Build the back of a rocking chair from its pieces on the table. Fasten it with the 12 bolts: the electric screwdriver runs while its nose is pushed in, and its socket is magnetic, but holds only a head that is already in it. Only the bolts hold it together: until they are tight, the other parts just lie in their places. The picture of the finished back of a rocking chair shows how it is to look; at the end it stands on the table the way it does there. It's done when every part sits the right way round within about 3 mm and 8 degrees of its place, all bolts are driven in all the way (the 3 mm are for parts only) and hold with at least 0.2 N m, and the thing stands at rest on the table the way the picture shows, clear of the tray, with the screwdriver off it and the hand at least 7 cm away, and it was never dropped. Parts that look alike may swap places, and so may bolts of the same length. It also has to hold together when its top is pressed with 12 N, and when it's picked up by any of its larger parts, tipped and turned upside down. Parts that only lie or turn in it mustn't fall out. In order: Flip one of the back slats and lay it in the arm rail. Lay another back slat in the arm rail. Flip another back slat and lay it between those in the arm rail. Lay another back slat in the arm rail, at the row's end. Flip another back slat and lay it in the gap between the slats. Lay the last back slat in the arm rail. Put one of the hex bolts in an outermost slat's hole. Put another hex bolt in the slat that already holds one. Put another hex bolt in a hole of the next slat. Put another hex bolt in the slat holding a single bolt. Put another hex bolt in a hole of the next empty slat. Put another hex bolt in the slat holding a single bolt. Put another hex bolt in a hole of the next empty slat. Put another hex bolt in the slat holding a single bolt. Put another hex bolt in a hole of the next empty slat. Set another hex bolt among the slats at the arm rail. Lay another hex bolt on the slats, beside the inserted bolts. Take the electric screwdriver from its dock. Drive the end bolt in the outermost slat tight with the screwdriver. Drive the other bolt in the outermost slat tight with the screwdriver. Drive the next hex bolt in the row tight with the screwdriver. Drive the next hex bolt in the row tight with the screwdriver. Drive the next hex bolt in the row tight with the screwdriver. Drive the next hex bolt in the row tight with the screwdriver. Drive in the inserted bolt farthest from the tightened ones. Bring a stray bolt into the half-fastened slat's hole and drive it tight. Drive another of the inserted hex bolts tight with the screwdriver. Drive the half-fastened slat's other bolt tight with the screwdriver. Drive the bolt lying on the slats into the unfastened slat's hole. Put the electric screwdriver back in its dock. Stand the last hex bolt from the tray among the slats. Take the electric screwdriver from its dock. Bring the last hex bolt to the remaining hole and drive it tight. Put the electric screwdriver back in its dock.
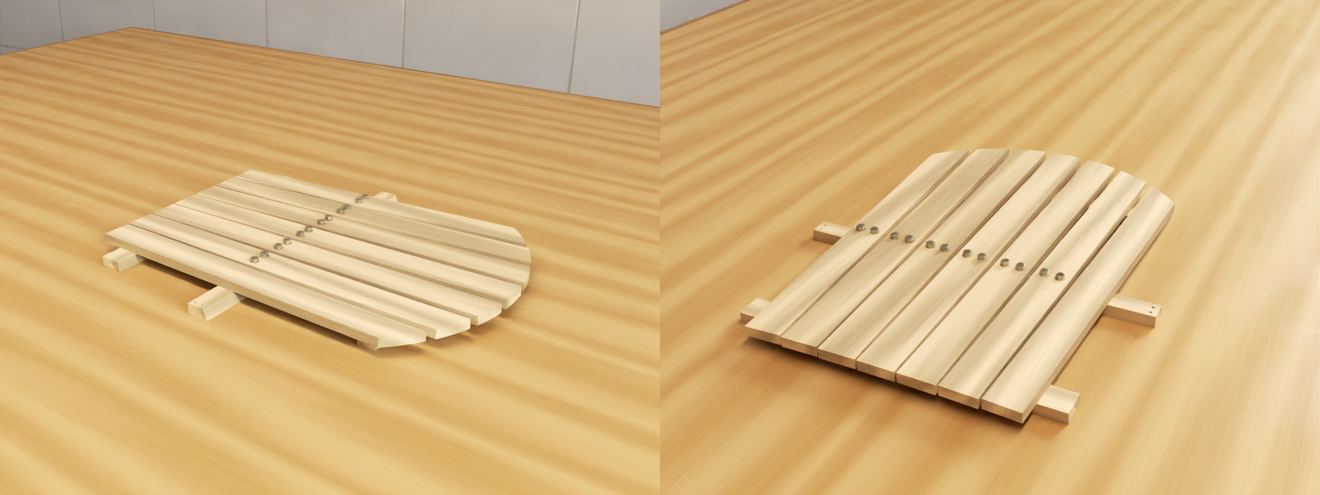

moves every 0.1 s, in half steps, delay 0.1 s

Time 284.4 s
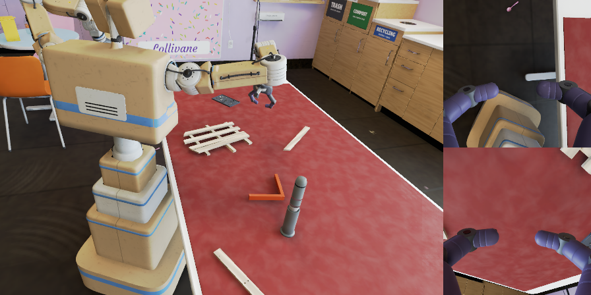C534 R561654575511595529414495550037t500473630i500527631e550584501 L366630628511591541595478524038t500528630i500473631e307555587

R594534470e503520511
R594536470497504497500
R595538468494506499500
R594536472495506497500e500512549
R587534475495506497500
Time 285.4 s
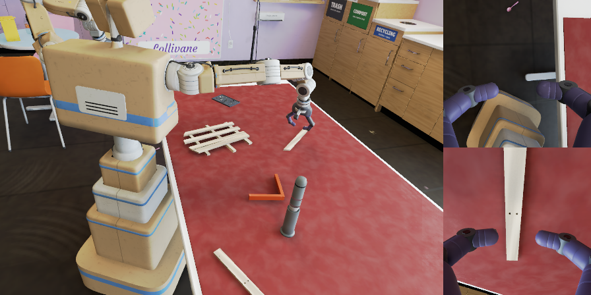C534 R606674560512597520418498557038t500472630i500527631e549593521 L366630628510591541595478524038t500528630i500473631e307555588

hold
hold
hold
hold
hold
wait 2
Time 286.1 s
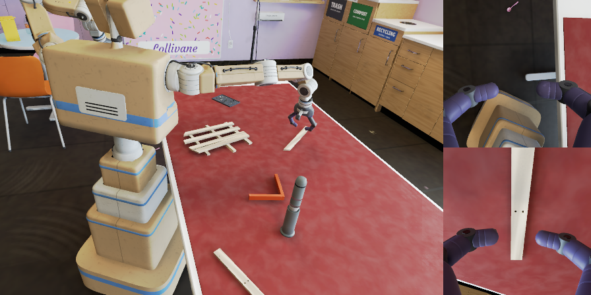C534 R608674561513597520418499557038t500472630i500527631e548596525 L366630628510591541595478524038t500528630i500473631e307555587

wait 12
R494506499
R494518499499500498500
R496534501
R496548501
R495550503
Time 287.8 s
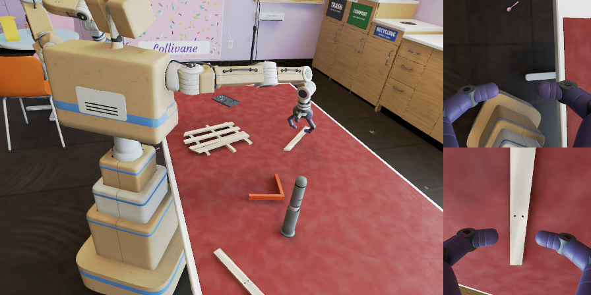C534 R608678561514597519418500557038t500472630i500527631e548598525 L366630628510591541595478524038t500528630i500473631e307555587

R496540501500500498500
R496526499
R494514499
R494504499
hold
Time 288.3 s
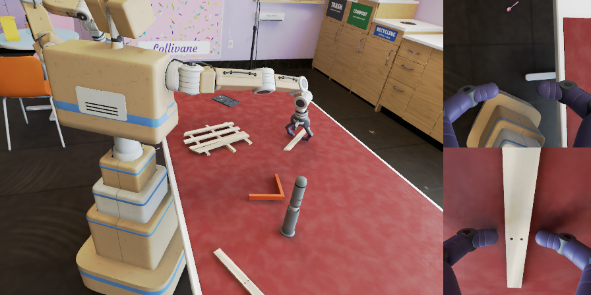C534 R607689561514597519418501557038t500472630i500527631e547604526 L366630628510591541595478524038t500528630i500473631e307555587

hold
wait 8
Rt500506500i500495500
hold
Ri500495500
Rt500502500i500495500
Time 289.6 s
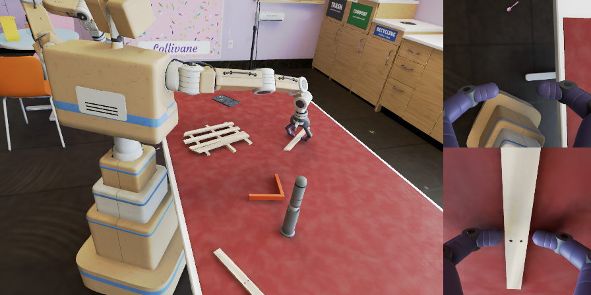C534 R607689561514597519418501557029t500478630i500523631e547604526 L366630628510591541595478524038t500528630i500473631e307555587

Rt500501500i500495500
Rt500502500i500495500
Rt500503500i500495500
Rt500503500i500494500
Rt500499500i500498499
Rt500502498i500494496
Rt500505497i500490494
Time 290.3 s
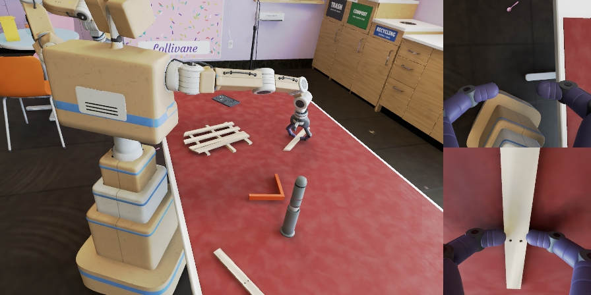C534 R607689561514597519418501557021t500480630i500517631e547604526 L366630628510591541595478524038t500528630i500473631e307555587

Ri500492495
Rt500502499i500496498
Rt500503499i500495498
hold
Rt500502499i500496498
R499496498
R499492498
R497480497
R494464499t500504499i500494498
R496444499
